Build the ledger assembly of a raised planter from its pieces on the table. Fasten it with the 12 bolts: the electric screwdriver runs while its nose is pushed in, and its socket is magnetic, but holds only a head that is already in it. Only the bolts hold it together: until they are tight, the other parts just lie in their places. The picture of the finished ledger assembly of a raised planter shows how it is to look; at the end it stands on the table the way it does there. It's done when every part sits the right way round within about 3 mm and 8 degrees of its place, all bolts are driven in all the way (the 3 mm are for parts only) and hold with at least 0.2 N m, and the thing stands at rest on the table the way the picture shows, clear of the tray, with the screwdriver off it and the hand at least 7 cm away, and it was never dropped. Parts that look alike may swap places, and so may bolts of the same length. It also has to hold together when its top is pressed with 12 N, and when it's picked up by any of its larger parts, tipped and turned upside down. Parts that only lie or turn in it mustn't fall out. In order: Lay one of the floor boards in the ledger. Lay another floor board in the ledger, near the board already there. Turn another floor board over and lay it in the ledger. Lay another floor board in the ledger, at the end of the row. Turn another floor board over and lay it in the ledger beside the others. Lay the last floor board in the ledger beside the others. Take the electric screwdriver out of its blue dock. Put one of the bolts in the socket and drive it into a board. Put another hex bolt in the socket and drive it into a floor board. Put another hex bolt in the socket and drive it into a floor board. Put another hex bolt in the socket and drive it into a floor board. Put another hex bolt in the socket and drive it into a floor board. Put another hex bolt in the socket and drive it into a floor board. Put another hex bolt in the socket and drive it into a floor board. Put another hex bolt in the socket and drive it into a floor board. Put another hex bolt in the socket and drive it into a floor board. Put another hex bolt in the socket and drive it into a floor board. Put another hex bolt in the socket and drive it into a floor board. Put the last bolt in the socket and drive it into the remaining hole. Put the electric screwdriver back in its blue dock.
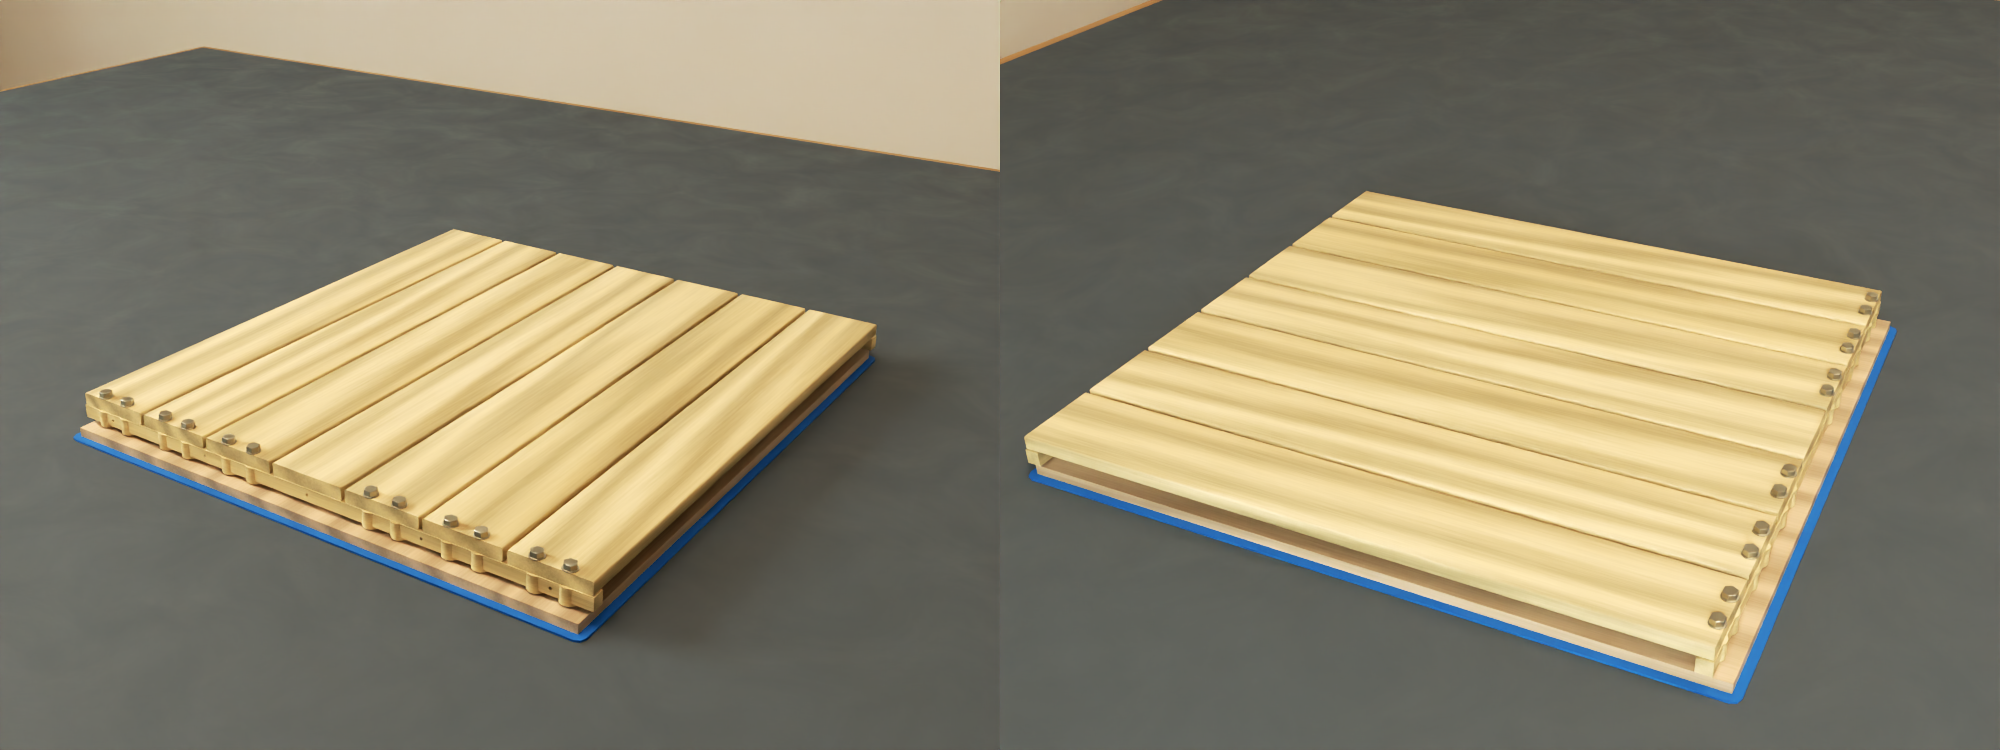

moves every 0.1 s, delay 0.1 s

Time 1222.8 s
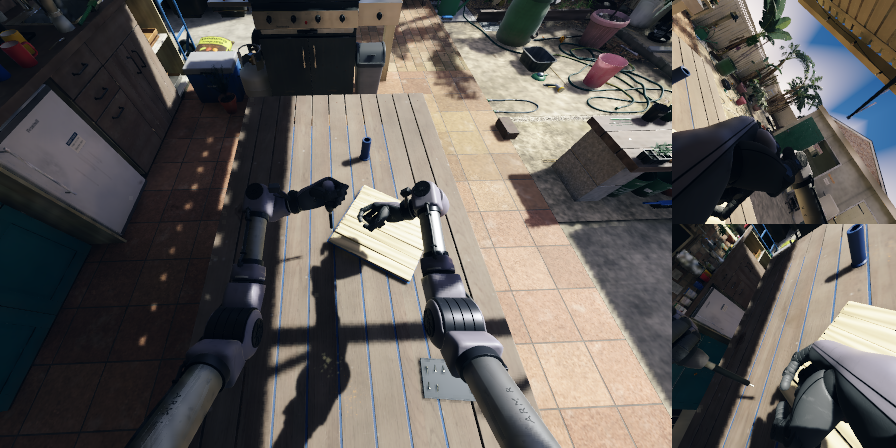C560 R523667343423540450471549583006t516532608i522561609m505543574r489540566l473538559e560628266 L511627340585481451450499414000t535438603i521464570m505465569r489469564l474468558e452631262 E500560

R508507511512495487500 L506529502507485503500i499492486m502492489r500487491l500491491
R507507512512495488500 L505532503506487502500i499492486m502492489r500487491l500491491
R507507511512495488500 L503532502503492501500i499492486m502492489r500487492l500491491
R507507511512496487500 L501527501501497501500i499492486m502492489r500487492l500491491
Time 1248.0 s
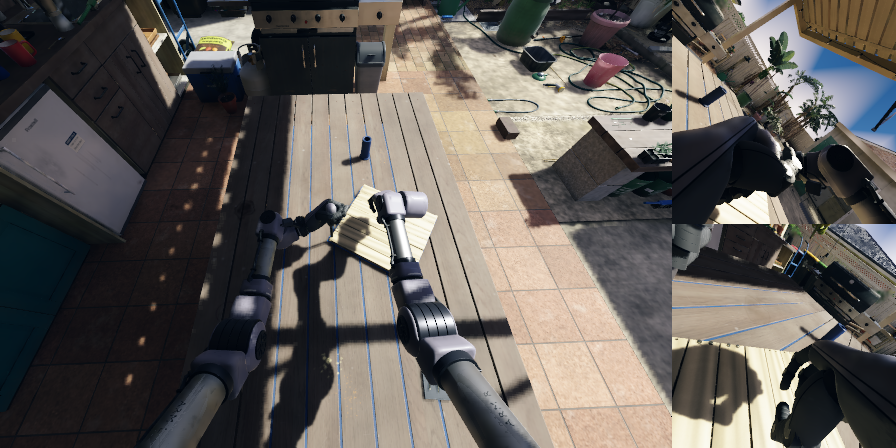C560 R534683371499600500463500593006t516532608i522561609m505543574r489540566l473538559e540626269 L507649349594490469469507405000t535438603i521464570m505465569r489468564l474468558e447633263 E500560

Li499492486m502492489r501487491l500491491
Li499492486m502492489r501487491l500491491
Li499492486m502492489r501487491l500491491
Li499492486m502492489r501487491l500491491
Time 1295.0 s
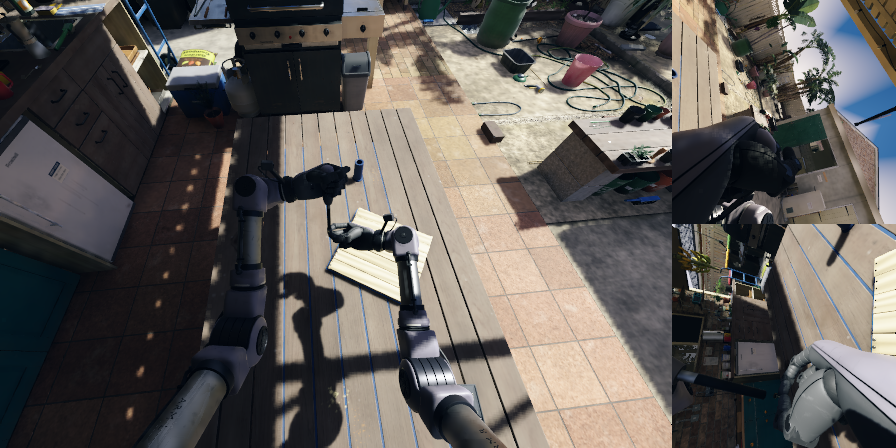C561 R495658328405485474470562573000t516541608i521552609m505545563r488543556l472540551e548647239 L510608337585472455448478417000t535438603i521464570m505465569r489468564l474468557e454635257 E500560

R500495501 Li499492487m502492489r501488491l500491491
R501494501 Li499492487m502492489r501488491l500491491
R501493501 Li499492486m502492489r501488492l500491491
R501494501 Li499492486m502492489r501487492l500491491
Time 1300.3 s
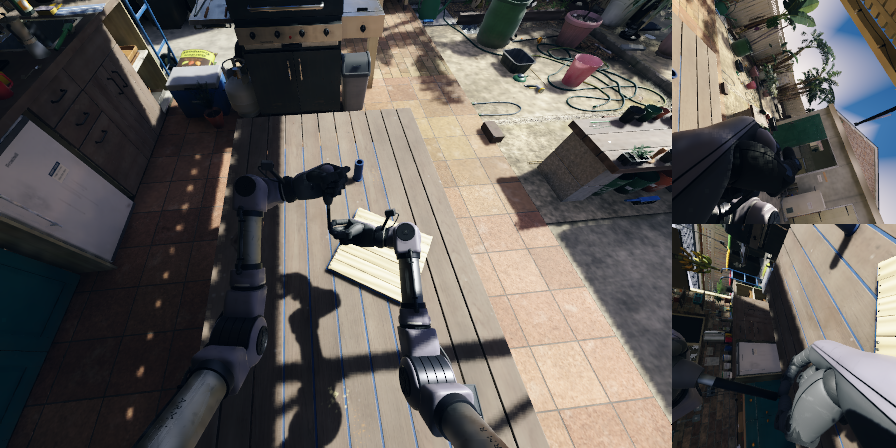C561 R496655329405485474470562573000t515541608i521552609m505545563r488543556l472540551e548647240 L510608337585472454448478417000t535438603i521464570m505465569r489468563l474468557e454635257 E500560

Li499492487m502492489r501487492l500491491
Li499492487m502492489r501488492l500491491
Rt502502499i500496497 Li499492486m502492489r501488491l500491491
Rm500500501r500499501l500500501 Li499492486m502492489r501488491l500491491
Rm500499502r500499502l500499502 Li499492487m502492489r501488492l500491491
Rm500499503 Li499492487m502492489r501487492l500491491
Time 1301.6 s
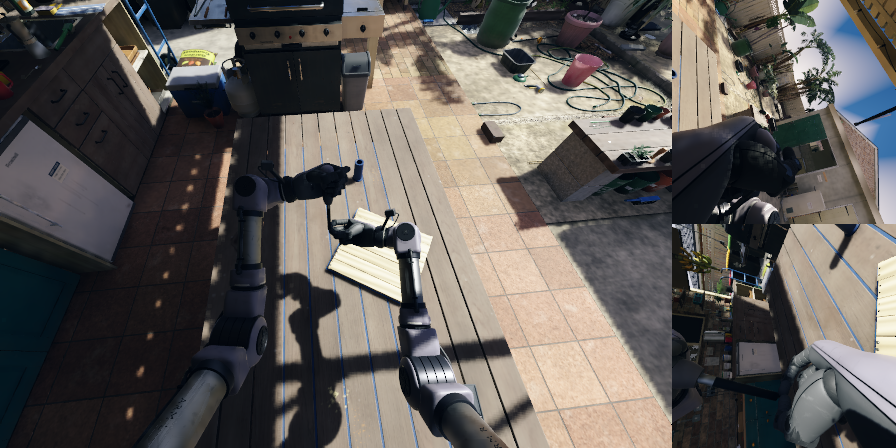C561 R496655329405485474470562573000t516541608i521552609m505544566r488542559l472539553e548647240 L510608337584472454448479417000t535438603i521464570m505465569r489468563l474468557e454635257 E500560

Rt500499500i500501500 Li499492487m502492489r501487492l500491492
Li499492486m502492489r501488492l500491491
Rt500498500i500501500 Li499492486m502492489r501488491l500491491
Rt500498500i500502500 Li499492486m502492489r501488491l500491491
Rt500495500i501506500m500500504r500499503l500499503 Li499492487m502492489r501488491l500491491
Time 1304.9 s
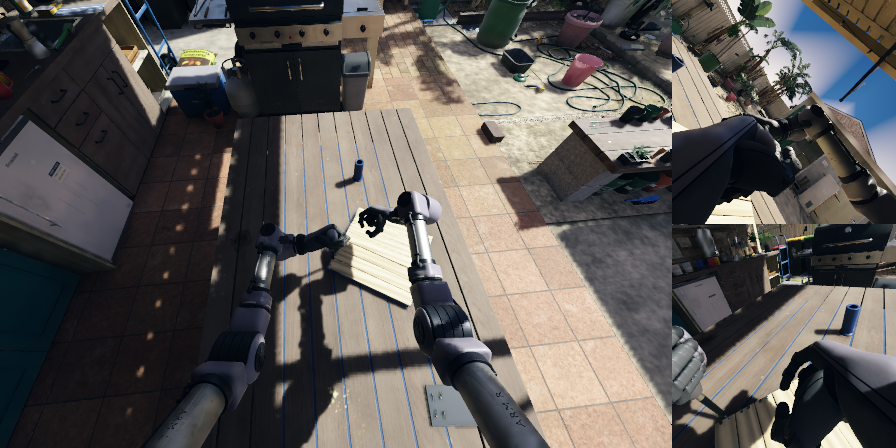C561 R526683346450578463462518591006t516532608i522561610m505544574r489540566l473538559e554632262 L512660319582489444445508417000t535438603i521464570m505465569r489468564l474468557e453641250 E500560

R506512507512493487500 Li499492486m503492489r501488492l500491491
R505513507512493488500 Li499492486m503492489r501488492l500491491
R505512507512493488500 Li499492487m503492489r501488492l500491491
R505511506512493488500 Li499492487m503492489r501488491l500491491
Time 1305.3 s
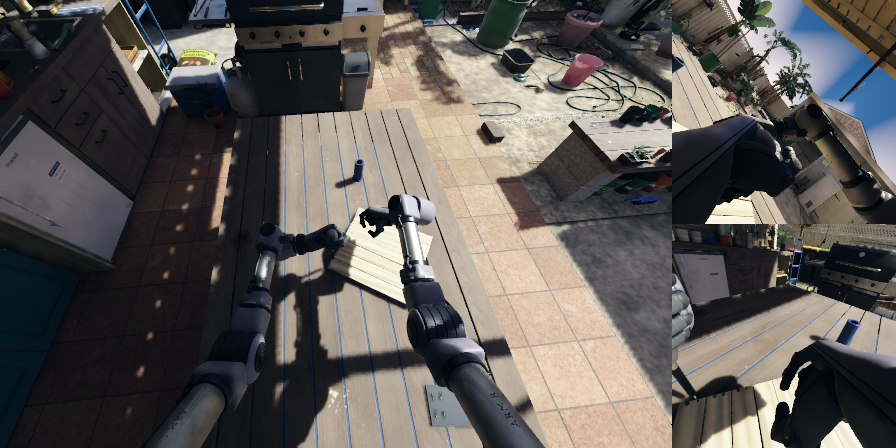C561 R529690349469592475455509589006t516532608i522561610m505544574r489540566l473538559e551632261 L512660319582489444445508417000t535438603i521464570m505465569r489468564l474468557e453641250 E500560

R505511506511493488500 Li499492487m503492489r501488491l500491491
R505513507512492488500 Li499492487m503492489r501488492l500491491
R505512507512493489500 Li499492487m503492489r501488492l500491491
R504511505511494489500 Li499492487m503492489r501487492l500491491
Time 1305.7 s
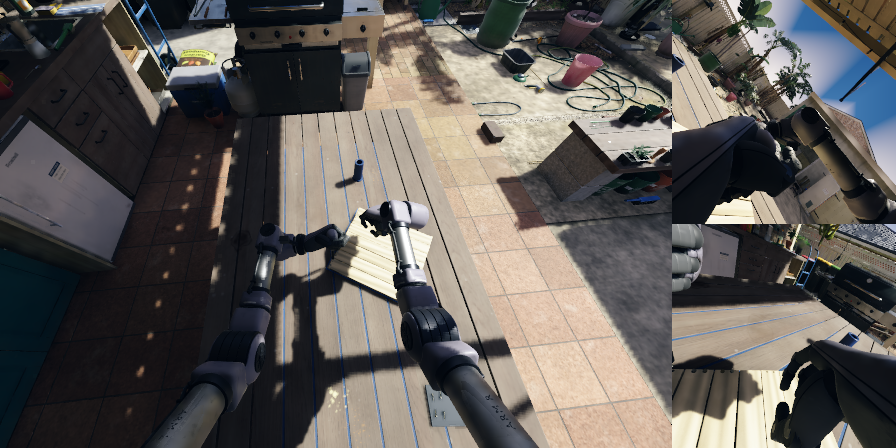C561 R532695353489599490446502584006t516532608i522561610m505544574r489540566l473538559e548633260 L512660319582489444445508417000t535438603i521464570m505465569r489468563l474468557e453641250 E500560

R502507503507496493500 Li499492486m503492489r501488492l500491491
Li499492486m503492489r501488492l500491491
R501500501 Li499492487m503492489r501488492l500491491
R501500500500500499500 Li499492487m503492489r501488492l500491491
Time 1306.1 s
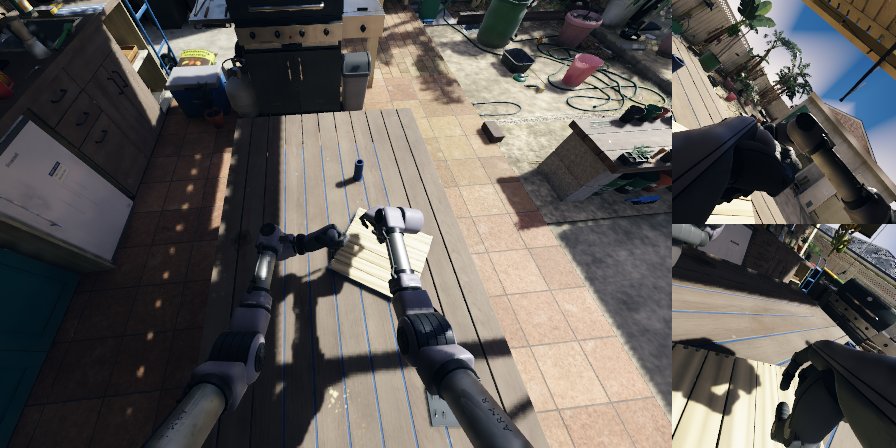C561 R534698355499600500441499581006t516532608i522561610m505544574r489540566l473538559e546634258 L512660319582489444445508417000t535438603i521464570m505465569r489468564l474468557e453641250 E500560

Li499492487m503492489r501488492l500491491
R499500500 Li499492486m503492489r501488491l500491491
Li499492486m503492489r501488491l500491491
Li499492487m503492489r501488492l500491491
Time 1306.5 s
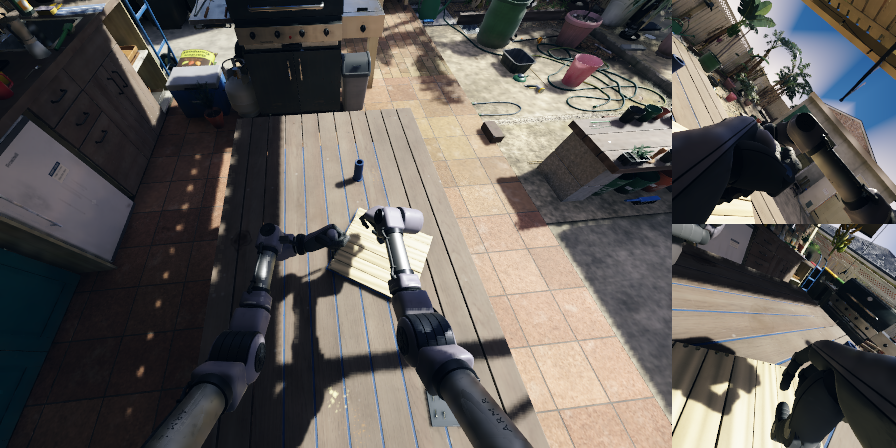C561 R534698355500600500441500581006t516532608i522561610m505544574r489540566l473538559e546634258 L512660319582489444445508417000t535438603i521464570m505465569r489468563l474468557e453641250 E500560

Li499492487m503492489r501487492l500491491
Li499492487m503492489r501487492l500491491
Li499492487m503492489r501488492l500491491
Li499492487m503492489r501488492l500491491
Li499492487m503492489r501488492l500491491
Li499492487m503492489r501488491l500491491
Li499492486m503492489r501488491l500491491
Li499492487m503492489r501488492l500491491
Li499492487m503492489r501488492l500491491
Li499492487m503492489r501487492l500491491
Li499492487m503492489r501488492l500491491
Li499492487m503492489r501488492l500491491
Li499492487m503492489r501488492l500491491
Li499492487m503492489r501488492l500491491
Li499492486m503492489r501488492l500491491
Li499492486m503492489r501488492l500491491
Li499492487m503492489r501488491l500491491
Li499492487m503492489r501488491l500491491
Li499492487m503492489r501488492l500491491
Li499492487m503492489r501488492l500491491
Li499492487m503492489r501487492l500491491
Li499492487m503492489r501488492l500491491
Li499492487m503492489r501488492l500491491
Li499492487m503492489r501488492l500491491
Li499492487m503492489r501488492l500491491
Li499492486m503492489r501488492l500491491
Li499492486m503492489r501488492l500491491
Li499492487m503492489r501488492l500491491
Li499492487m503492489r501488491l500491491
Li499492487m503492489r501488491l500491491
Li499492487m503492489r501488492l500491491
Li499492487m503492489r501488492l500491491
L500501500i499492487m503492489r501487492l500491491
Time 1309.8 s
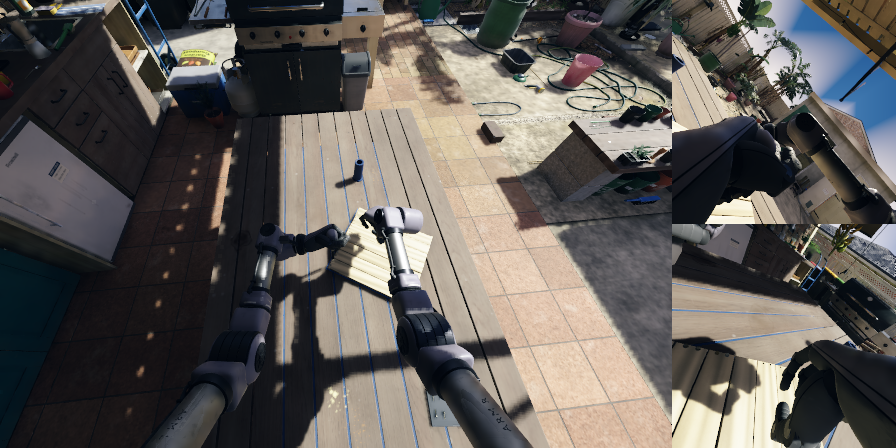C561 R534698355500600500441500581006t516532608i522561610m505544574r489540566l473538559e546634258 L512660319582489444445508417000t535438603i521464570m505465569r489468563l474468557e453641250 E500560

L498505500i499492487m503492489r501488492l500491491
L497507500i499492487m503492489r501488492l500491491
L498507500i499492487m503492489r501488492l500491491
L499505500i499492486m503492489r501488492l500491491
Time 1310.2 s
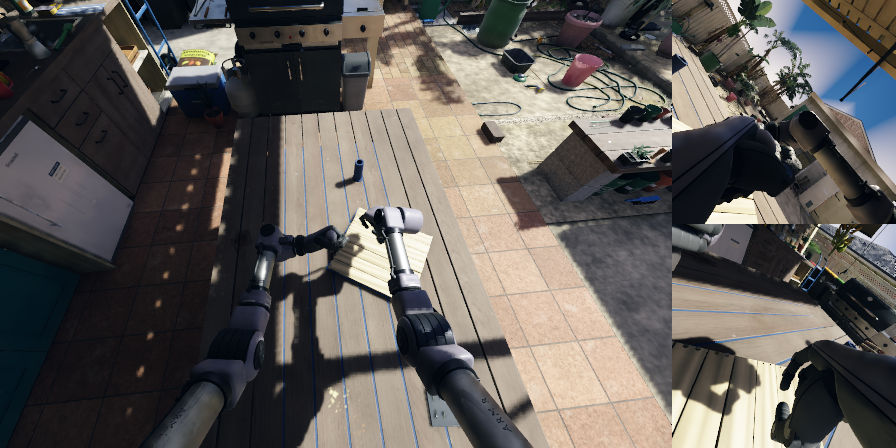C561 R534698355500600500441500581006t516532608i522561610m505544574r489540566l473538559e546634258 L511662319582489444445508417000t535438603i521464570m505465569r489468564l474468557e452640251 E500560

Li499492486m503492489r501488492l500491491
Li499492487m503492489r501488492l500491491
Li499492487m503492489r501488491l500491491
Li499492487m503492489r501488491l500491491
Li499492487m503492489r501488492l500491491
Li499492487m503492489r501488492l500491491
Li499492487m503492489r501487492l500491491
Li499492487m503492489r501488492l500491491
Li499492487m503492489r501488492l500491491
Li499492487m503492489r501488492l500491491
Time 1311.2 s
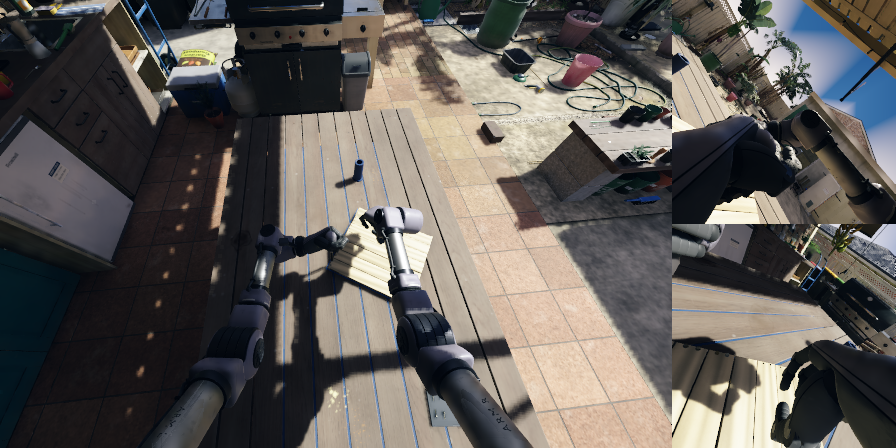C561 R534698355500600500441500581006t516532608i522561610m505544574r489540566l473538559e546634258 L511663319582489444445508417000t535438603i521464570m505465569r489468563l474468557e452639252 E500560

Li499492487m503492489r501488492l500491491
Li499492486m503492489r501488492l500491491
Li499492486m503492489r501488492l500491491
Li499492487m503492489r501488491l500491491
Li499492487m503492489r501488491l500491491
Li499492487m503492489r501488492l500491491
Li499492487m503492489r501488492l500491491
Li499492487m503492489r501487492l500491491
L501500500i499492487m503492489r501488492l500491491
Li499492487m503492489r501488492l500491491
Li499492487m503492489r501488492l500491491
Li499492487m503492489r501488492l500491491
Li499492487m503492489r501488492l500491491
Li499492486m503492489r501488492l500491491
Li499492486m503492489r501488492l500491491
Li499492487m503492489r501488491l500491491
Li499492487m503492489r501488491l500491491
Li499492487m503492489r501488492l500491491
Li499492487m503492489r501488492l500491491
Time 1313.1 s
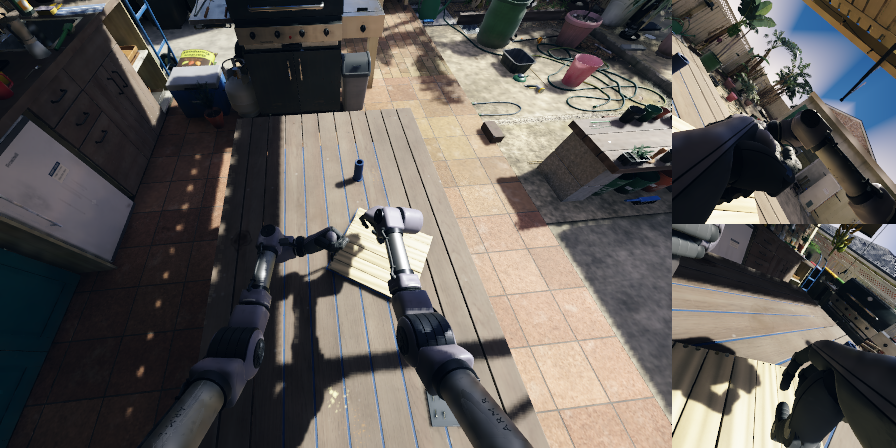C561 R534698355500600500441500581006t516532608i522561610m505544574r489540566l473538559e546634258 L511663319582489444445508417000t535438603i521464570m505465569r489468564l474468557e452639252 E500560

Li499492487m503492489r501487492l500491491
Li499492487m503492489r501488492l500491491
Li499492487m503492489r501488492l500491491
Li499492487m503492489r501488492l500491491
Li499492487m503492489r501488492l500491491
Li499492487m503492489r501488492l500491491
L500499501i499492486m503492489r501488492l500491491
Li499492486m503492489r501488491l500491491
L500498501i499492487m503492489r501488491l500491491
Li499492487m503492489r501488492l500491491
Li499492487m503492489r501487492l500491491
Li499492487m503492489r501487492l500491491
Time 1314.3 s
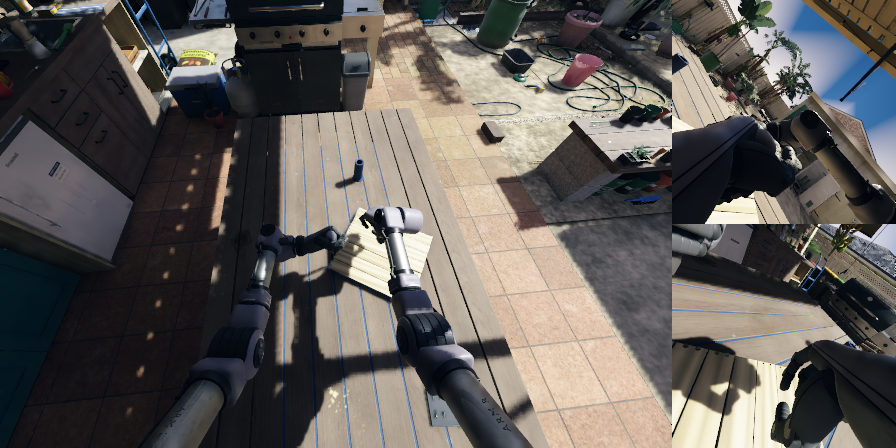C561 R534698355500600500441500581006t516532608i522561610m505544574r489540566l473538559e546634258 L511663319582489444445508417000t535438603i521464570m505465569r489468564l474468557e452639252 E500560

Li499492487m503492489r501488492l500491491
Li499492487m503492489r501488492l500491491
Li499492487m503492489r501488492l500491491
Li499492487m503492489r501488491l500491491
Li499492487m503492489r501488491l500491491
Li499492487m503492489r501488492l500491491
Li499492487m503492489r501488492l500491491
Li499492487m503492489r501487492l500491491
Li499492487m503492489r501488492l500491491
Li499492487m503492489r501488492l500491491
Li499492486m503492489r501488492l500491491
Li499492486m503492489r501488492l500491491
Li499492487m503492489r501488492l500491491
Li499492487m503492489r501488492l500491491
R500501500 L500501500i499492487m503492489r501488491l500491491
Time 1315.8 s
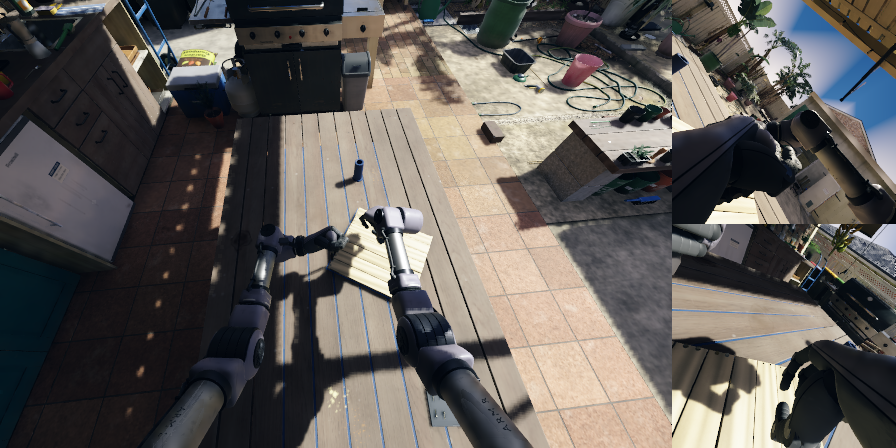C561 R534698355500600500441500581006t516532608i522561610m505544574r489540566l473538559e546634258 L511663319582489444445508417000t535438603i521464570m505465569r489468564l474468557e452639252 E500560

R500503500e501503500 L500503500i499492487m503492489r501488491l500491491e500503501
R500506500e501507500 L500505500i499492487m503492489r501488492l500491491e500506500
R500507500e501509500 L500507501i499492487m503492489r501487492l500491491e500509500
R500507500 L500507501i499492487m503492489r501487492l500491491e500508500
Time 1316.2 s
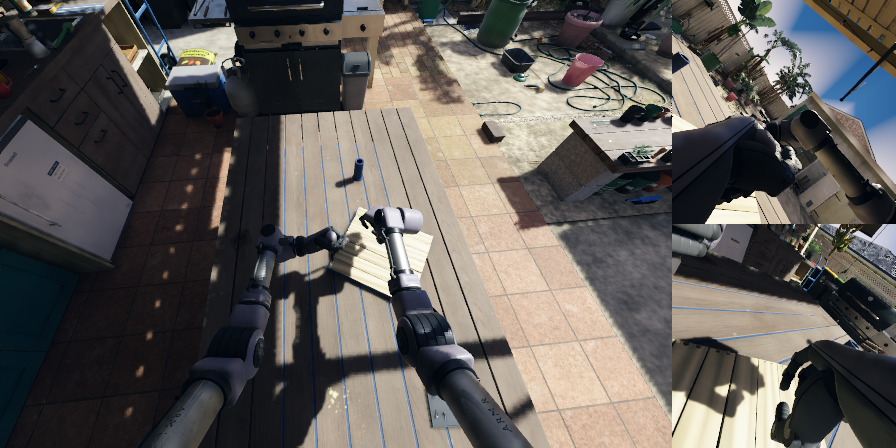C561 R537700355500600500442500581006t516532608i522561610m505544574r489540566l473538559e548635258 L513664320582489444444508417000t535438603i521464570m505465569r489468563l474468557e453640253 E500560

R500505501 L500505501i499492487m503492489r501488492l500491491
R500499500 L500499500i499492487m503492489r501488492l500491491
Li499492487m503492489r501488491l500491491
Li499492487m503492489r501488491l500491491
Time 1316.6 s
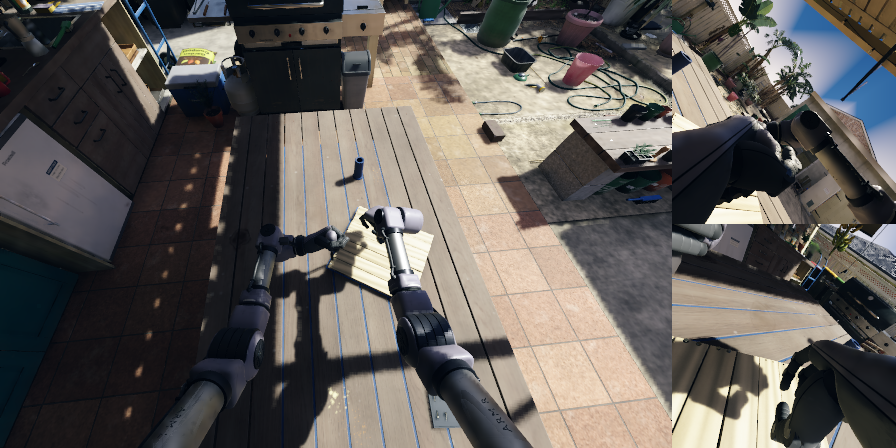C560 R535698355500600500442500581006t516532608i522561610m505544574r489540566l473538559e545634258 L511662319582489444444507417000t535438603i521464570m505465569r489468564l474468557e451640252 E500560

Li499492487m503492489r501488492l500491491
Li499492487m503492490r501488492l500491491
L500500500i499492487m503492490r501488492l500491491
Li499492486m503492489r501488492l500491491
Li499492486m503492489r501488492l500491491
Li499492487m503492489r501488492l500491491
Li499492487m503492489r501488492l500491491
Li499492487m503492489r501488492l500491491
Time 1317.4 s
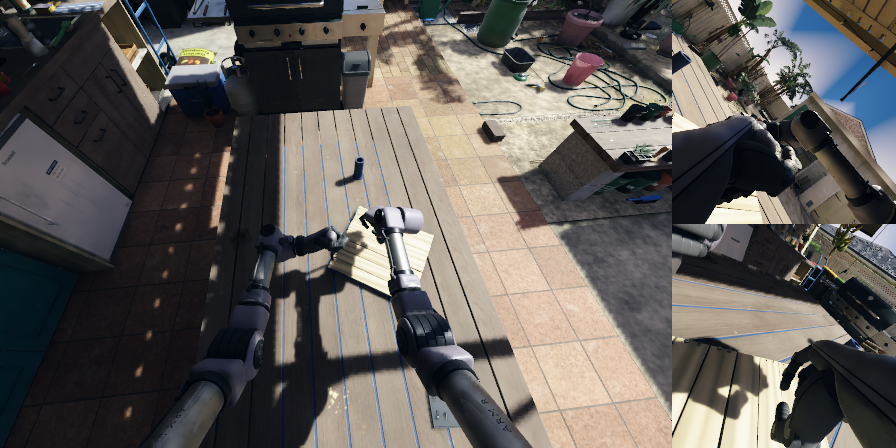C560 R535698355500600500442500581006t516532608i522561610m505544574r489540566l473538559e545634258 L511662319582489443444508418000t535438603i521464570m505465569r489468564l474468557e451640252 E500560

L500501500i499492487m503492489r501488492l500491491
L500503500i499492487m503492489r501488492l500491491
L500505499i499492487m503492489r501488492l500491491
L500506499i499492487m503492489r501488492l500491491
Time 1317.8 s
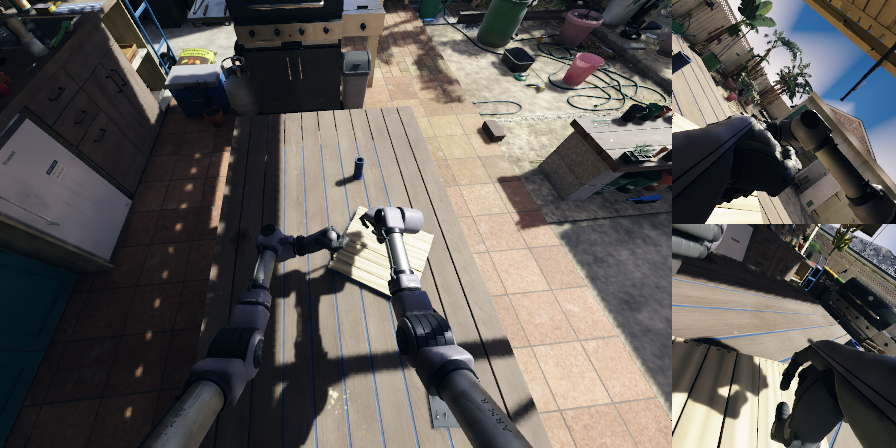C560 R535698355500600500442500581006t516532608i522561610m505544574r489540566l473538559e545634258 L511663319582490443444508418000t535438603i521464570m505465569r489468564l474468557e451639253 E500560

R500500500 Li499492486m503492489r501488491l500491491
L499503499i499492486m503492489r501488491l500491491
L499503498i499492487m503492489r501488492l500491491
Li499492487m503492489r501488492l500491491
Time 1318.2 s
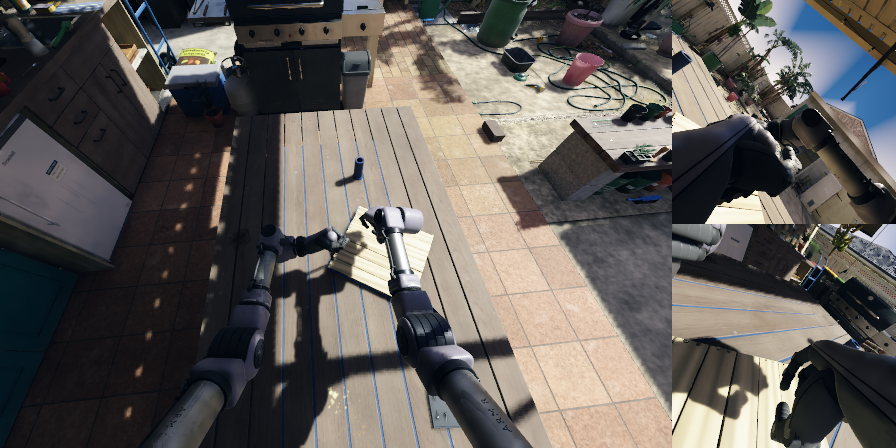C560 R535698355500600500442500581006t516532608i522561610m505544574r489540566l473538559e545634258 L512663319582490444444508417000t535438603i521464570m505465569r489468563l474468557e452639253 E500560

Li499492487m503492489r501488492l500491491
Li499492487m503492489r501488492l500491491
Li499492487m503492489r501488492l500491491
Li499492487m503492489r501488492l500491491
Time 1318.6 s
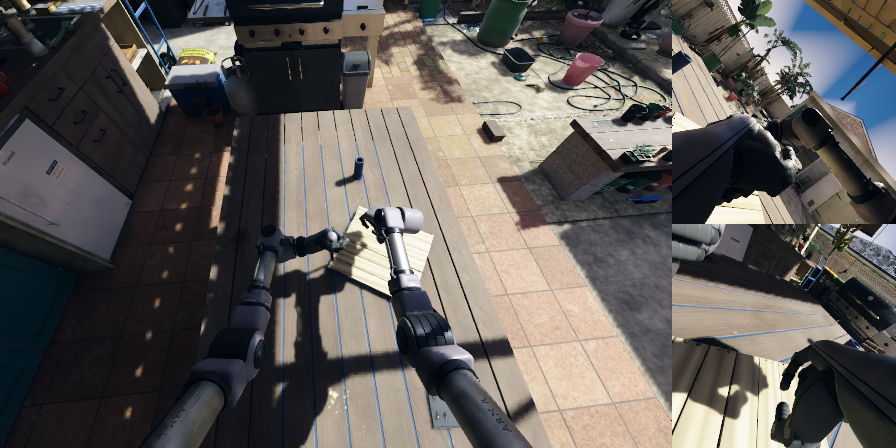C560 R535698355500600500442500581006t516532608i522561610m505544574r489540566l473538559e545634258 L512663319582490444444508417000t535438603i521464570m505465569r489468564l474468557e452640252 E500560

Li499492487m503492489r501488491l500491491
L499504499i499492487m503492489r501488491l500491491
Li499492487m503492489r501488492l500491491
Li499492487m503492489r501488492l500491491
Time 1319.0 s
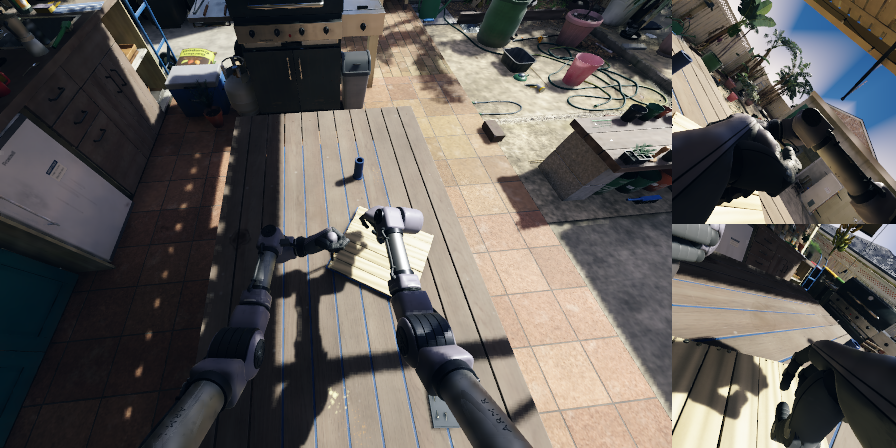C560 R535698355500600500442500581006t516532608i522561610m505544574r489540566l473538559e545634258 L512664319582490444444508417000t535438603i521464570m505465569r489468563l474468557e452639253 E500560

Li499492487m503492489r501488492l500491491
Li499492486m503492489r501488492l500491491
Li499492486m503492489r501488492l500491491
Li499492487m503492489r501488492l500491491
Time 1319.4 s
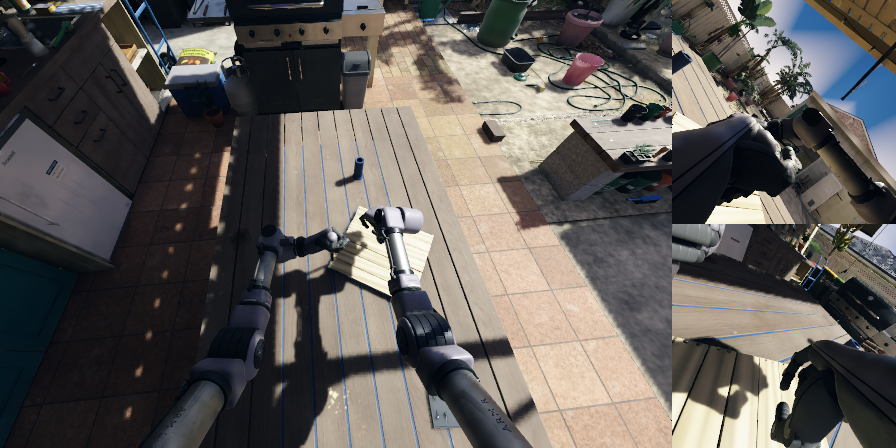C560 R535698355500600500442500581006t516532608i522561610m505544574r489540566l473538559e545634258 L512664319582490444444508417000t535438603i521464570m505465569r489468564l474468557e452639253 E500560

Li499492487m503492489r501488492l500491491
Li499492487m503492489r501488491l500491491
Li499492486m503492489r501488491l500491491
L499503499i499492486m503492489r501488491l500491491
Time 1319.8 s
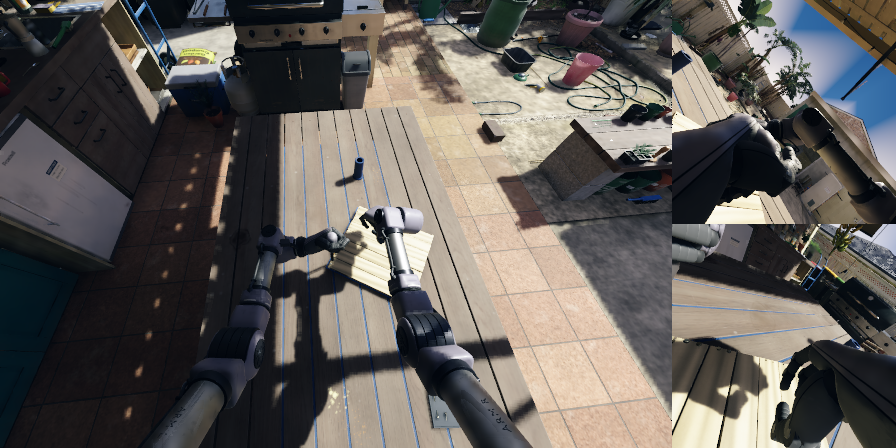C560 R535698355500600500442500581006t516532608i522561610m505544574r489540566l473538559e545634258 L512664319582490444444508417000t535438603i521464570m505465569r489468563l474468557e452639253 E500560

Li499492487m503492489r501488492l500491491
L499503499i499492487m503492489r501488492l500491491
Li499492487m503492489r501488492l500491491
Li499492487m503492489r501488492l500491491
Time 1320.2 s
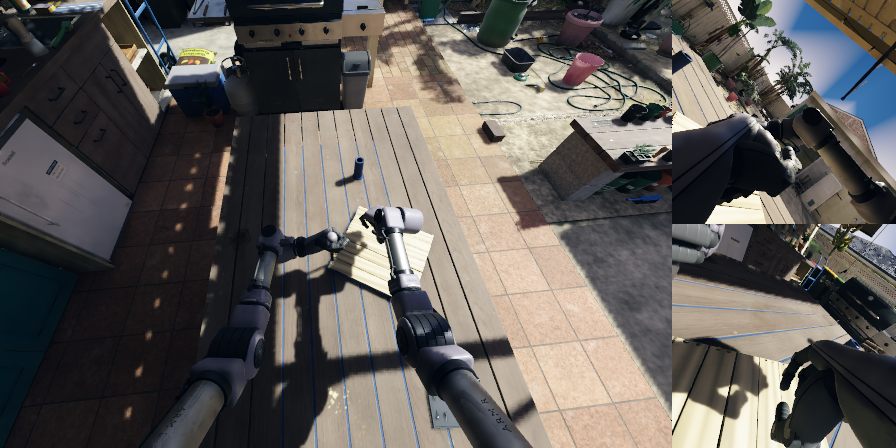C560 R535698355500600500442500581006t516532608i522561610m505544574r489540566l473538559e545634258 L512664319582490443444508418000t535438603i521464570m505465569r489468563l474468557e452639253 E500560

L499503499i499492487m503492489r501488492l500491491
Li499492487m503492489r501488492l500491491
Li499492486m503492489r501488492l500491491
L499503499i499492486m503492489r501488492l500491491
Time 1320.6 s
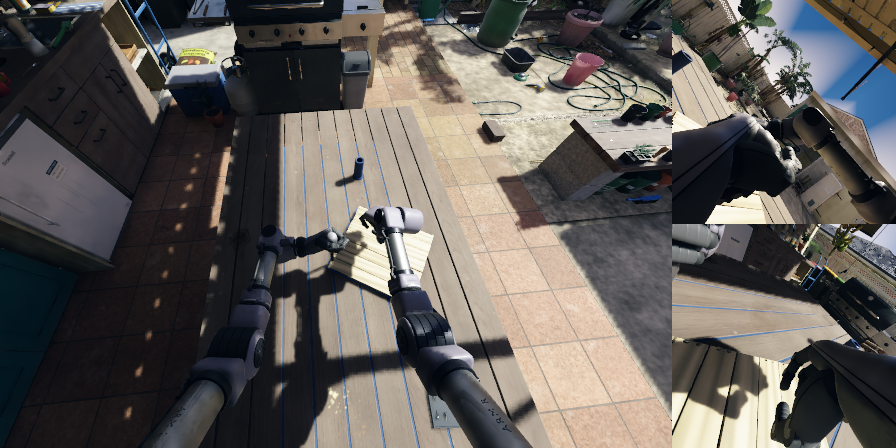C560 R535698355500600500442500581006t516532608i522561610m505544574r489540566l473538559e545634258 L512664319582490443444508418000t535438603i521464570m505465569r489468564l474468557e452639253 E500560

Li499492487m503492489r501488492l500491491
Li499492487m503492489r501488492l500491491
Li499492487m503492489r501488492l500491491
L499503499i499492487m503492489r501488491l500491491
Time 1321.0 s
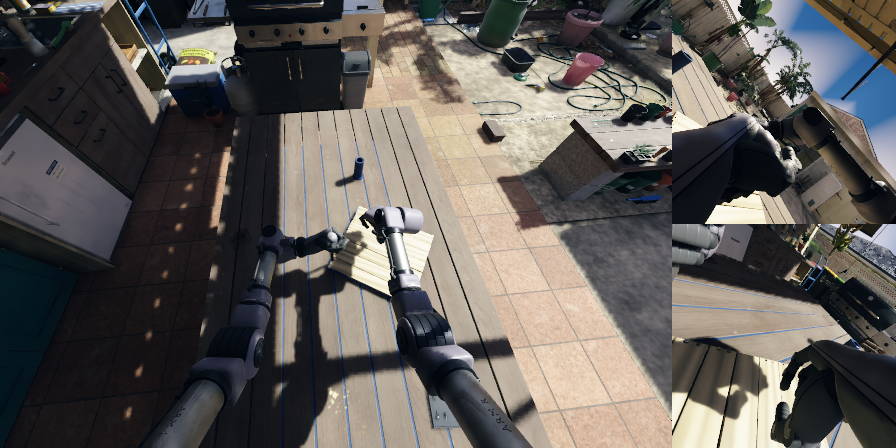C560 R535698355500600500442500581006t516532608i522561610m505544574r489540566l473538559e545634258 L512664319582490443444508418000t535438603i521464570m505465569r489468564l474468557e452639253 E500560

Li499492486m503492489r501488491l500491491
Li499492486m503492489r501488492l500491491
L499503499i499492487m503492489r501488492l500491491
Li499492487m503492489r501488492l500491491
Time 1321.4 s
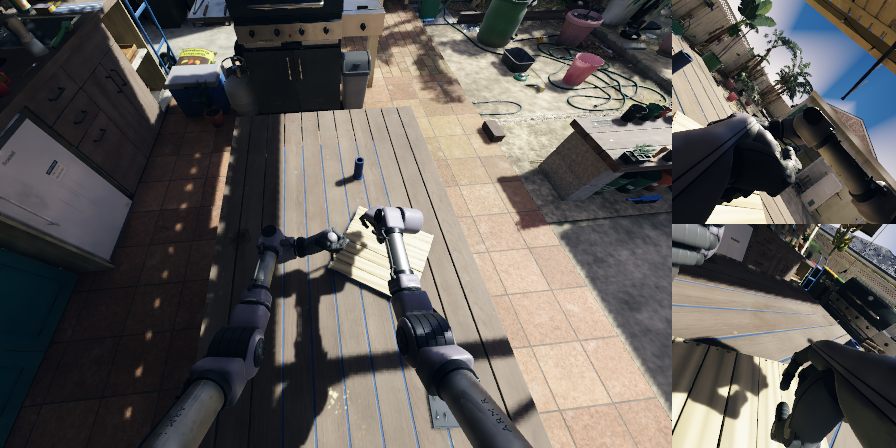C560 R535698355500600500442500581006t516532608i522561610m505544574r489540566l473538559e545634258 L512664319582490443444508418000t535438603i521464570m505465569r489468563l474468557e452639253 E500560

Li499492487m503492489r501488492l500491491
L499503499i499492486m503492489r501488491l500491491
Li499492486m503492489r501488491l500491491
Li499492486m503492489r501488491l500491491
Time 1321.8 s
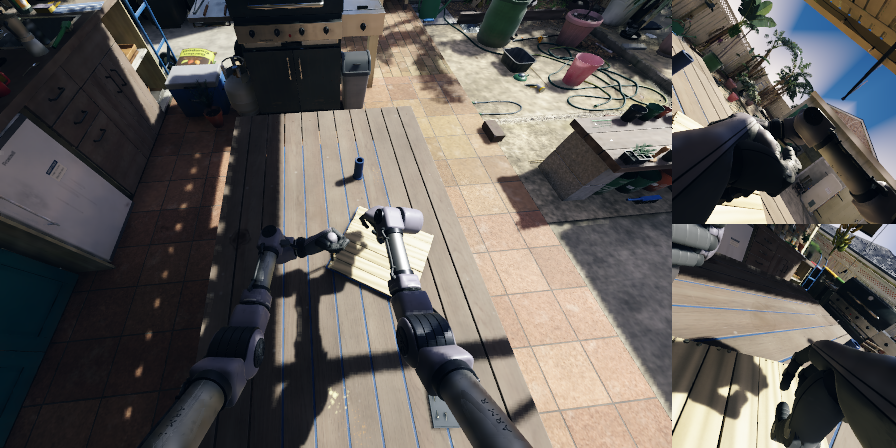C560 R535698355500600500442500581006t516532608i522561610m505544574r489540566l473538559e545634258 L512665319582490444444508417000t535438603i521463570m505464569r489468564l474468558e452639253 E500560

Li499492486m503492489r501488491l500491491
Li499492486m503492489r501488491l500491491
Li499492486m503492489r501488491l500491491
Li499492486m503492489r501488492l500491491
Li499492486m503492489r501488492l500491491
Li499492486m503492489r501488492l500491491
Li499492486m503492489r501488491l500491491
Li499492486m503492489r501488491l500491491
Li499492486m503492489r501488491l500491491
Li499492486m503492489r501488491l500491491
Li499492486m503492489r501488492l500491491
Li499492486m503492489r501488492l500492491
Li499492486m503492489r501488492l500492491
Li499492486m503492489r501488491l500492491
Li499492486m503492489r501488491l500491491
Li499492486m503492489r501488491l500491491
Li499492486m503492489r501488491l500491491
Li499492486m503492489r501488492l500492491
Li499492486m503492489r501488492l500492491
Li499492486m503492489r501488492l500491491
Li499492486m503492489r501488491l500491491
Li499492486m503492489r501488491l500491491
Li499492486m503492489r501488491l500492491
Li499492486m503492489r501488492l500492491
Li499492486m503492489r501488492l500492491
Li499492486m503492489r501488492l500491491
Li499492486m503492489r501488491l500491491
Li499492486m503492489r501488491l500491491
Li499492486m503492489r501488491l500492491
Li499492486m503492489r501488492l500492491
R503499490500497500500 L498500500i499492486m503492489r501488492l500492491
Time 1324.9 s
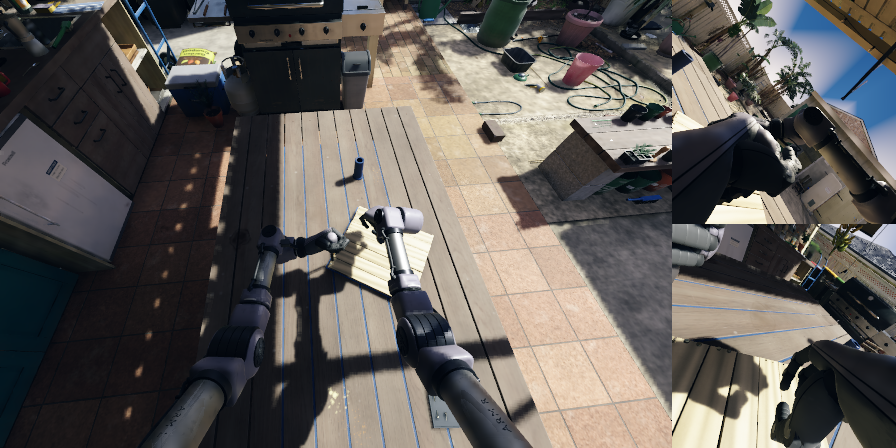C560 R535698355500600500442500581006t516532608i522561610m505544574r489540566l473538559e545634258 L512665319582490444444508417000t535438603i521464570m505464569r489468563l474468558e452639253 E500560

R510499473500491500500 L498496500i499492486m503492489r501488492l500491491
R515500459500486500500 L498489500i499493486m503492488r501488491l500491490
R515501453500483500500 L498480501i499492486m503492489r501488491l500492490
R515500453499482500500 L491473502500498500500i499492486m503492489r501488491l500492491
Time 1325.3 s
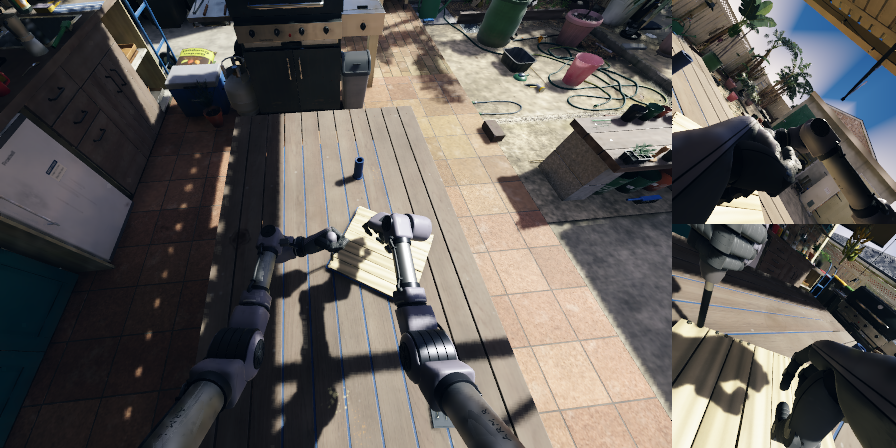C560 R539697342500600501430499572006t516532608i522561610m505544574r489540566l473538559e549644244 L511661319582490443444508418000t535438603i521464570m505465569r489468563l474468557e451641251 E500560

R516500454499482501500 L481472500500495500500i499492486m503492489r501488492l500491491
R517499453499482501500 L471472499500493500500i499492486m503492489r501487492l500491491
R518499453499483500500 L466474499500492500500i499492486m503492489r501487492l500491491
R518499452499482500500 L463475501500491500500i499492486m503492489r501488492l500491491
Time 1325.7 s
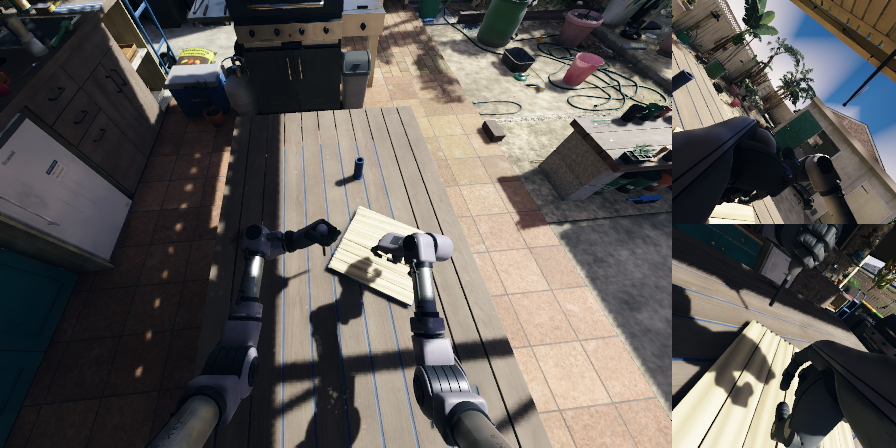C560 R546697321500600501414499551006t516532608i522561610m505544574r489540566l473538559e558651230 L502649320586490450451507413000t535438603i521464569m505465569r489468563l474468557e444647241 E500560

R518499452499482501500 L463476500500491499500i499492486m503492489r501488492l500491491
R517499452499482501500 L467478500500492499500i499492486m503492489r501488492l500491491
R517499452499482500500 L473480501500493500500i499492486m503492489r501488492l500491491
R517500454499483500500 L482485501500495500500i499492486m503492489r501488492l500491491
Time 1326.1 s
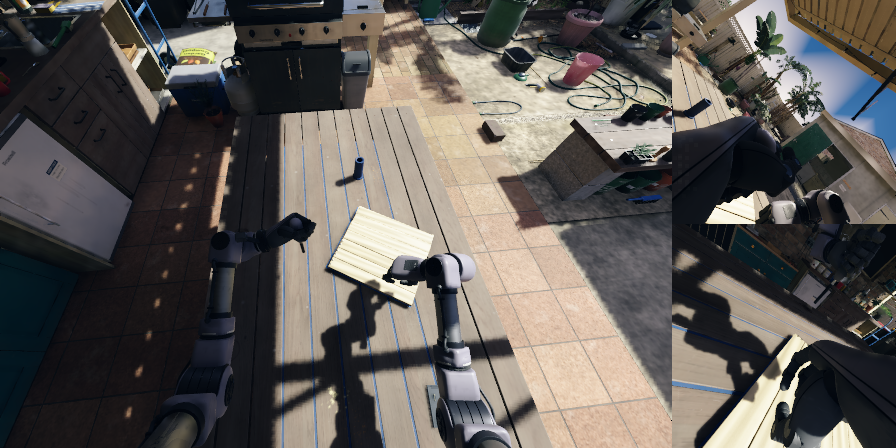C560 R553696302500600501404499529006t516532608i522561610m505544574r489540566l473538559e566654219 L488640320591490461461507408000t535438603i521464569m505465569r489468563l474468557e434649235 E500560

R517500452498482500500 Li499492486m503492489r501488492l500491491
R517500453498482500500 L499499500i499492486m503492489r501488492l500491491
R517500452499483501500 Li499492487m503492489r501488492l500491491
R518500452499483501500 Li499492487m503492489r501488492l500491491
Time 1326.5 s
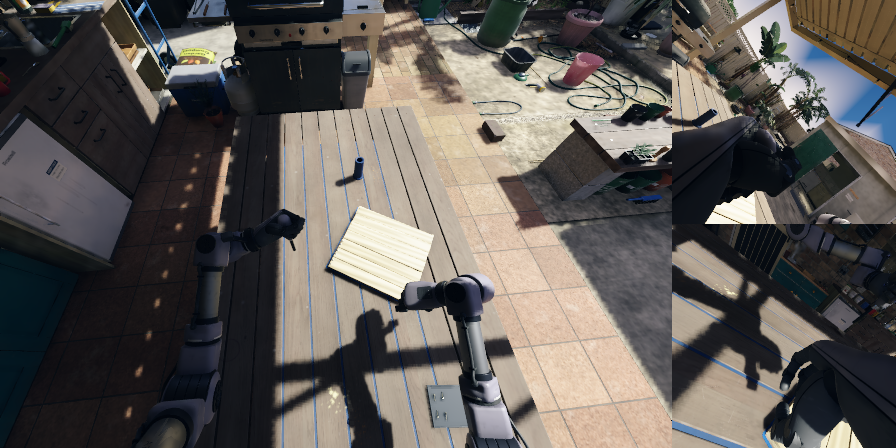C560 R560696282500600501400500503006t516532608i522561610m505544574r489540566l473538559e578654205 L483636321593490465465507406000t535438603i521464569m505465569r489468563l474468557e430649233 E500560

R518500451499482500500 Li499492487m503492489r501488492l500491491
R518499451499482500500 L501500500500500500500i499492487m503492489r501488492l500491492
R517499452499482501500 Li499492487m503492489r501488492l500491492
R517499454499483501500 Li499492487m503492489r501488492l500491492
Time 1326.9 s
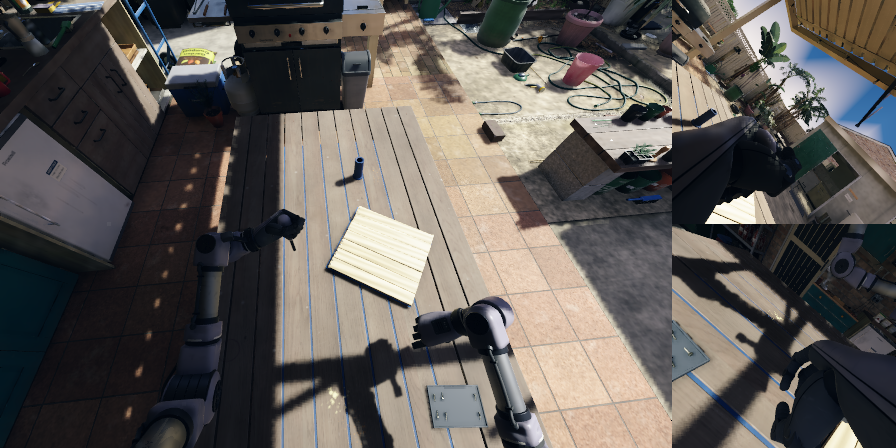C560 R568696260500600500403500476006t516532608i522561610m505544574r489540566l473538559e593648189 L483636321593489465465507406000t535438603i521464569m505465569r489468563l474468557e430649233 E500560

R517498453499483500500 Li499492486m503492489r501488492l500491491
R517500453499483500500 Li499492486m503492489r501488492l500491491
R516503455500484501500 Li499492487m503492489r501488492l500491491
R513511465500487500500 Li499492487m503492489r501488492l500491491
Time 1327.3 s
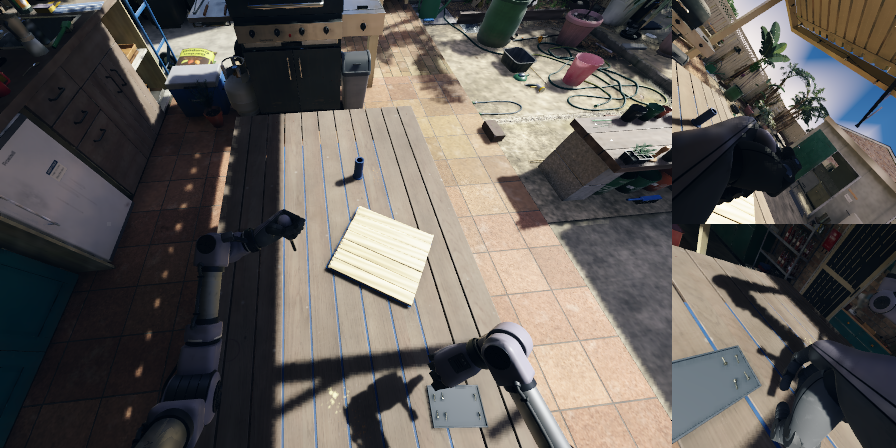C560 R575695239500600500412500452006t516532608i522561610m505544574r489540566l473538559e607636176 L483636321593489465465507406000t535438603i521464569m505465569r489468564l474468558e430649233 E500560

R507521478499492500500 Li499492487m503492489r501488492l500491491
R501527491499497500500 Li499492487m503492489r501488492l500491491
R500527498 Li499492487m503492489r501488492l500491491
R500520500 Li499492487m503492489r501488492l500491491
